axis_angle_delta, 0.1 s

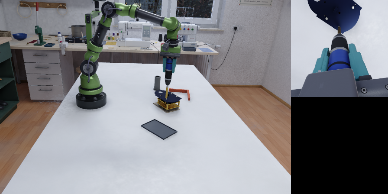R 413 -92 236, 0 1 -100, 96 -26 0, 34. Camera 222 -1189 571, 7 91 -41, 100 -5 4

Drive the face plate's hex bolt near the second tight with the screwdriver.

position: 0.0 0.0 0.1; gripper: 0.0
